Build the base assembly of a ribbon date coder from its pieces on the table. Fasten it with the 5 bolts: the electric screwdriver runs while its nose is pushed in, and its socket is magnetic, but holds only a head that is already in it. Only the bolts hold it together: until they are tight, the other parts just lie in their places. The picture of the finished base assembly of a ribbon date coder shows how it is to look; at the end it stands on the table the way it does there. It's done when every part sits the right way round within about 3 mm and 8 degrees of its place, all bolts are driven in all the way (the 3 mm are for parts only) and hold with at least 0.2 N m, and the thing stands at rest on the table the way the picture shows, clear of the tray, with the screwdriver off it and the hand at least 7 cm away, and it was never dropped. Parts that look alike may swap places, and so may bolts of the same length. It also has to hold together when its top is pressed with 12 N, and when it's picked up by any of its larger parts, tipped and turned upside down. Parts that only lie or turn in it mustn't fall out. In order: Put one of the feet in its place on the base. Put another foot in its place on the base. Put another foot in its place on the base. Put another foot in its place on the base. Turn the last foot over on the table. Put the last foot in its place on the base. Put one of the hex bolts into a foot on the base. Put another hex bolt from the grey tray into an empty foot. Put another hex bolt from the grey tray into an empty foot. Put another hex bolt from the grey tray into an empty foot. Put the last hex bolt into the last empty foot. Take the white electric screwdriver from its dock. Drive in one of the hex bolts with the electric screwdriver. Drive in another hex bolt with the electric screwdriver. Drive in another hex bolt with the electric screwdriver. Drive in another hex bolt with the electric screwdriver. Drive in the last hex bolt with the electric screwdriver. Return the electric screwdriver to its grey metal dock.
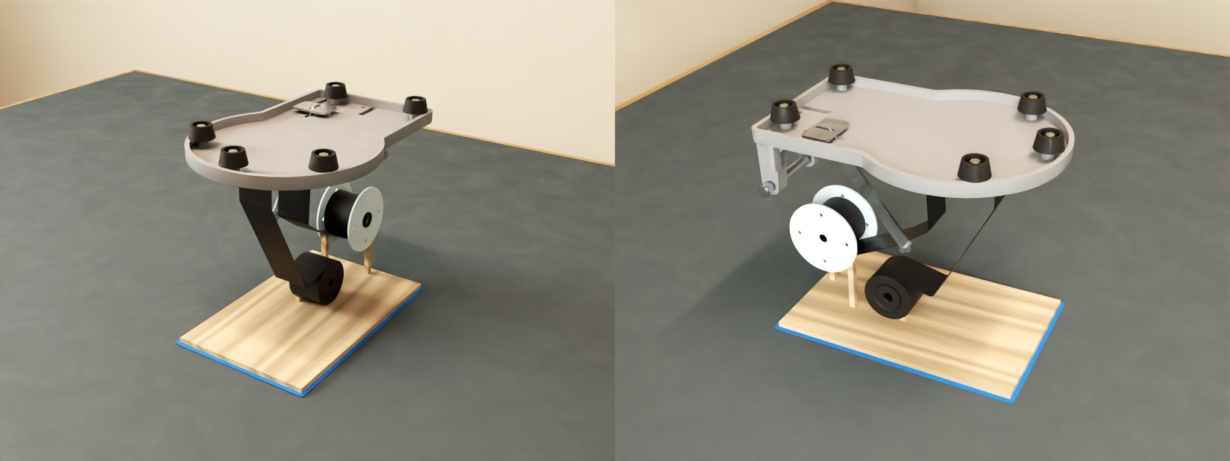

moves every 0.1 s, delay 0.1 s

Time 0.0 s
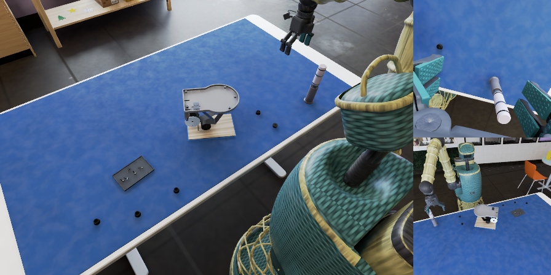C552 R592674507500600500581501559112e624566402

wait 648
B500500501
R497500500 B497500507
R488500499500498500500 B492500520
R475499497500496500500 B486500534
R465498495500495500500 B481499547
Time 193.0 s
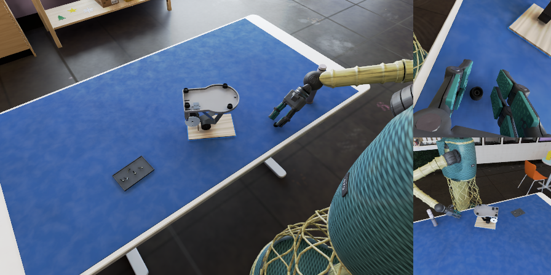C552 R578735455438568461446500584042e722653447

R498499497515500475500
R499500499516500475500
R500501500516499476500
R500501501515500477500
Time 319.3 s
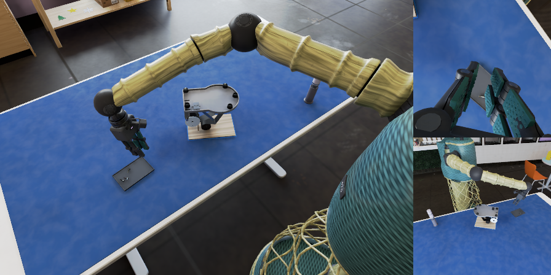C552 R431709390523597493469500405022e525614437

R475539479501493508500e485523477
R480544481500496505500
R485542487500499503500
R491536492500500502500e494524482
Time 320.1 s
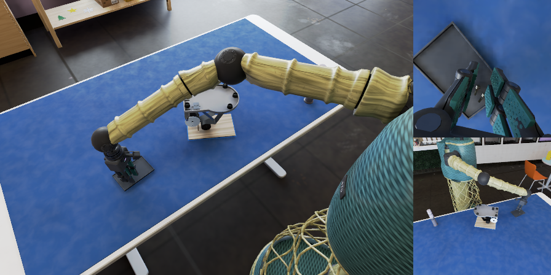C552 R419737379513599497479500402022e515633419

hold
hold
hold
hold
R500500500
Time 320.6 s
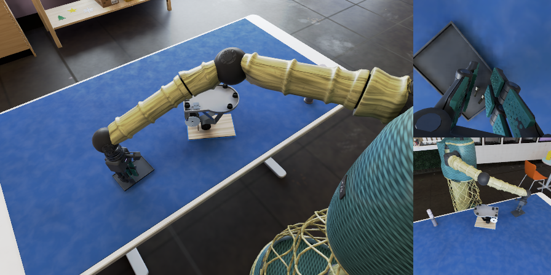C552 R419737379513599497478500402022e515633420

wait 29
R500500500500500500496
R500503500500502500500
R500506499500504500500
R501506499500504500500
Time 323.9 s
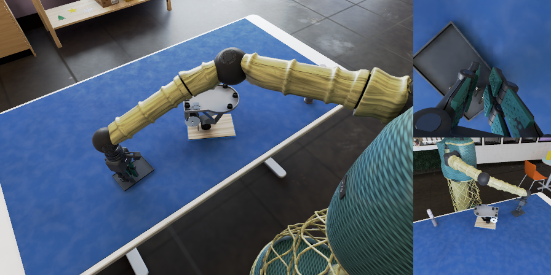C552 R419738380513599497477500403019e515633419

R501504499500503500500
R501503500500502500500
R501502500
R501502499500501500500
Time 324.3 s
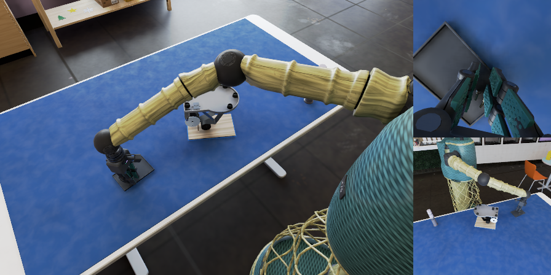C552 R419740379513599496472500404018e515635419

hold
hold
R500500500
R500500500500500500482
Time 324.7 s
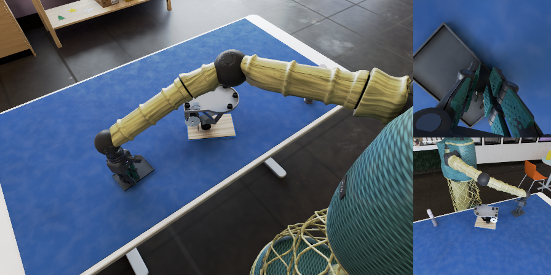C552 R419740379513599496472500404018e515635419

hold
hold
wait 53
R500499500
R501493499
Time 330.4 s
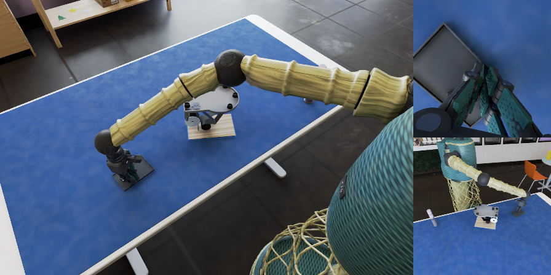C552 R419740379513599496472500404008e515635419

R502484499
R503471501
R504461502500501499500e505477513
R507455504500502498500
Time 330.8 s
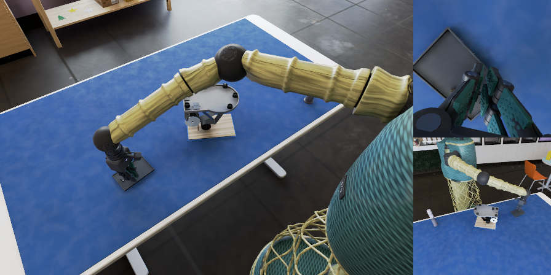C552 R420734379513599496472500404008e516629422

R511452506499503497500
R515450510498506495500e512473520
R520453512497510492500
R522456515495514489500
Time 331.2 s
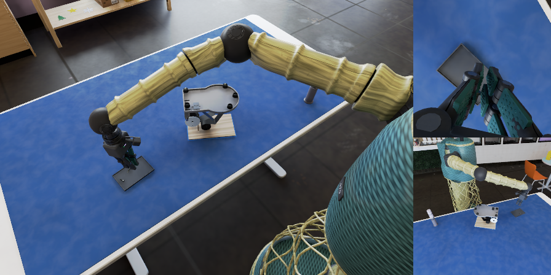C552 R424713382516599494466500406008e520617430

R523459516493517487500e515487521
R525462517492519486500
R526464518490521485500
R527467519488522485500e524501530
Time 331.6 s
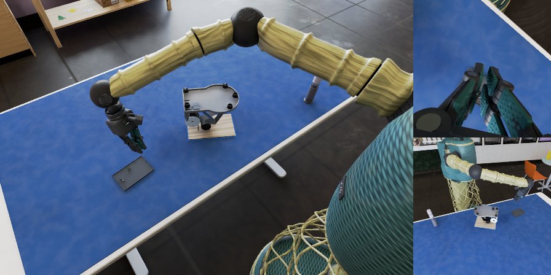C552 R435695389529594480445499417008e527610439

R528470521487522486500
R529474524487522488500
R530477526486522489500
R531478527484521490500e545511541
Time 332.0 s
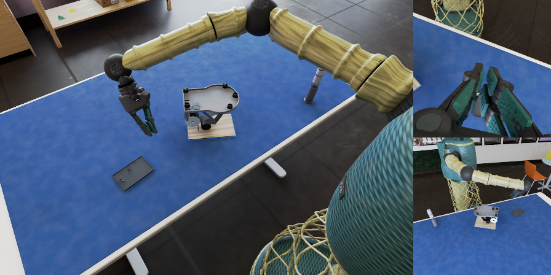C552 R446682398535582454421500439008e540610454

R531480528483522491500
R532483529483522492500
R534485528483521494500
R534486528483521496500e566516536
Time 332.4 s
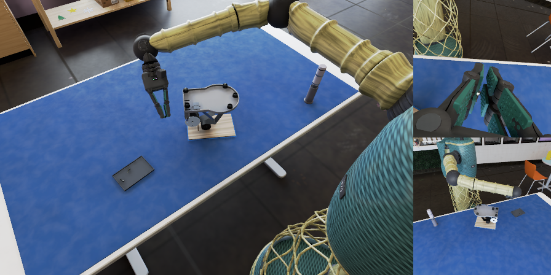C552 R458675408527567430407500464008e562613472

R535487529483520497500
R536490529483520498500
R536493529484520499500
R536494528484520501500
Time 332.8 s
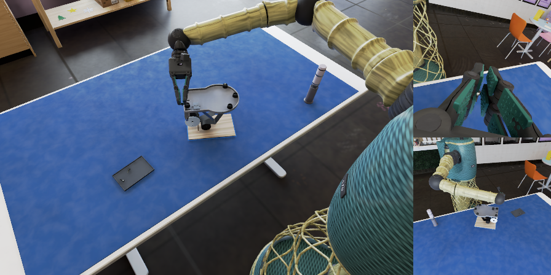C552 R475668422502544410400500497008e591619485

R536496527484519502500e573518513
R538497527485518503500
R540499528486518503500
R542501528488516504500
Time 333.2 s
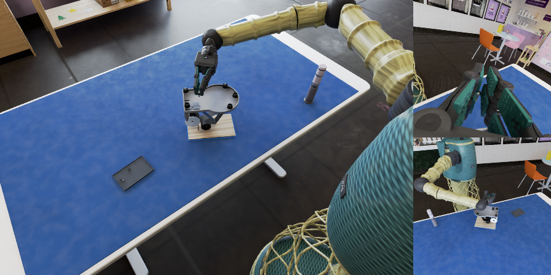C552 R491666434475523406403500526008e622625491

R545505528489514504500
R545507528492511503500
R544509528494507503500
R540513526497504502500
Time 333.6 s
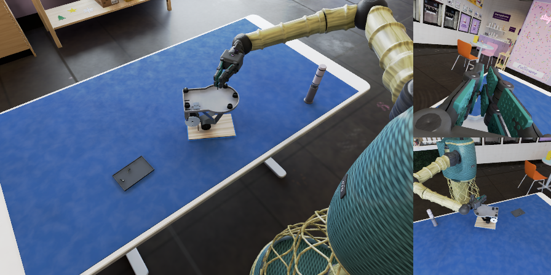C552 R510668446454507411411501546008e650626490

R536518523
R527521518499500500500
R517523512
R508519505
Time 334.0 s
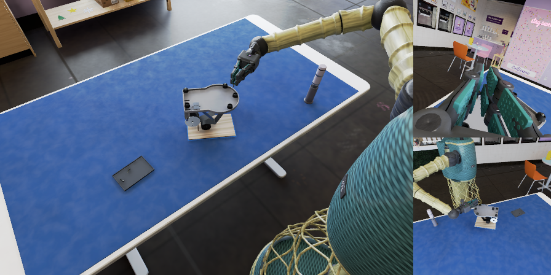C552 R525675456450503413413500550008e662625488

R502513501
R500507499
R499504498
R499502498
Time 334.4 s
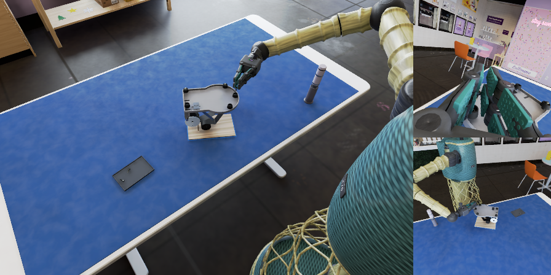C552 R527681458451503413413501549008e661626488

R500502499
hold
R500501499
hold
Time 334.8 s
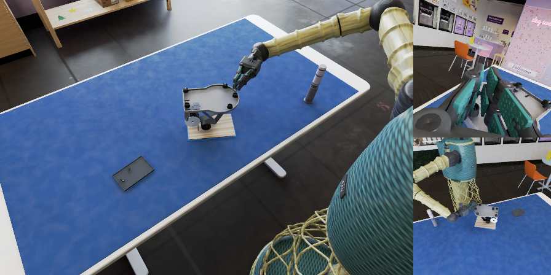C552 R527682458451503413413501549008e661626488

hold
hold
hold
hold
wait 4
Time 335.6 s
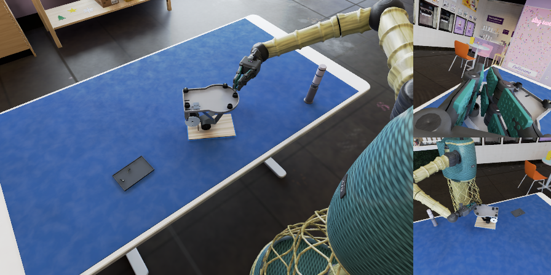C552 R527683458451503413413501549008e661627488

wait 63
R499501499e501504500
R499503499
R499504499
R499504499
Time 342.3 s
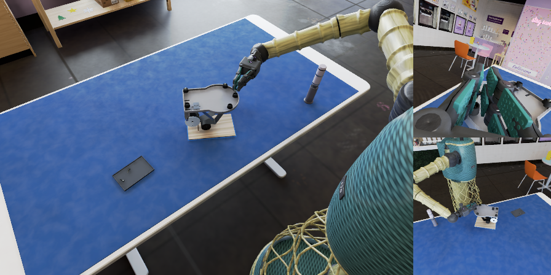C552 R527684458451503413413501549008e661628488

R499504499
R500503499
R500503499
R500503499
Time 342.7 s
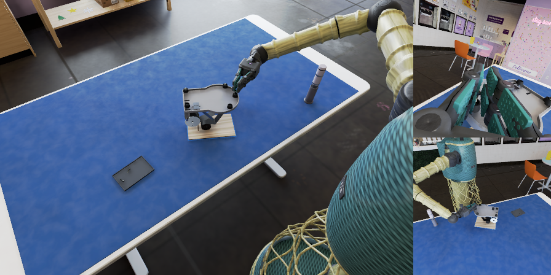C552 R527685458451503413413501549008e660628488

R500503500
R500502500
R500501499
R500501499
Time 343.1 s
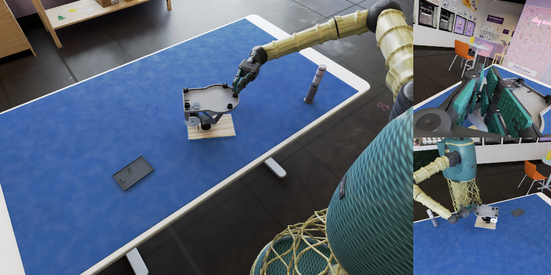C552 R527687458451503413413501549008e659628488

R500502499
R499503500
hold
R500502499
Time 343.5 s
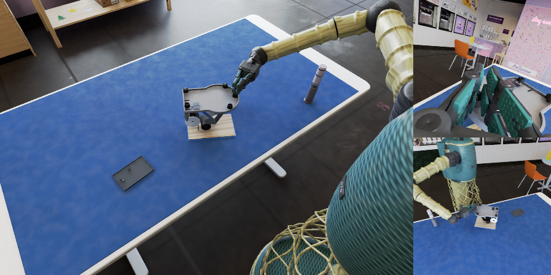C552 R527688458451503413413501549008e659629489

hold
hold
hold
hold
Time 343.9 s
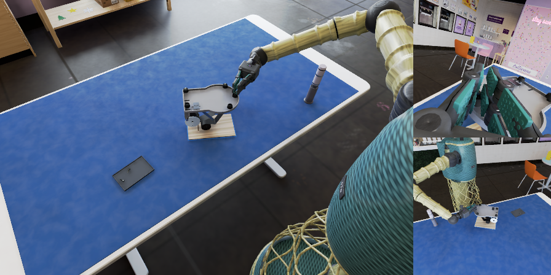C552 R527688458451503413413501549008e659629489

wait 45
R501500499
hold
hold
hold
hold
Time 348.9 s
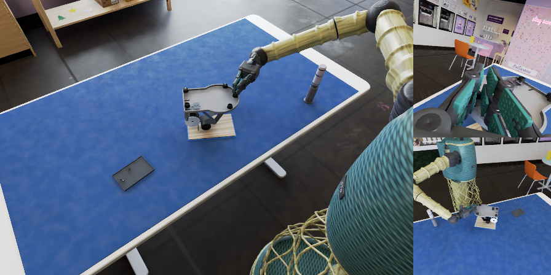C552 R527688458451503413413501549008e659629489

hold
hold
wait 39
R500499499500500500514
R500499499500500500507
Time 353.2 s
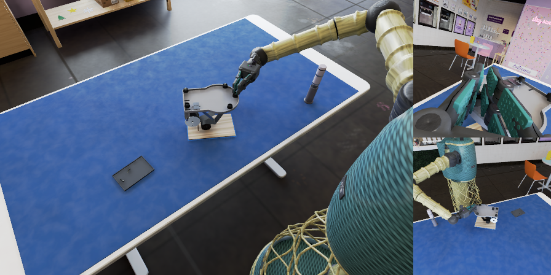C552 R527688458451503413413501549008e659629489

hold
hold
hold
hold
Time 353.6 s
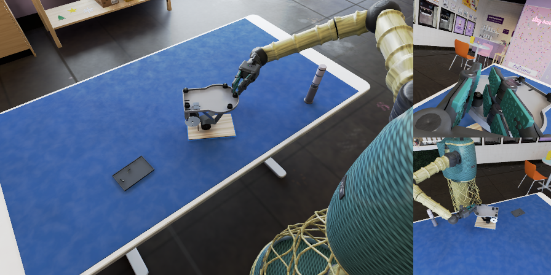C552 R527688458451503413413501549015e659629489

hold
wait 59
R499497499
R500490499
R499480499
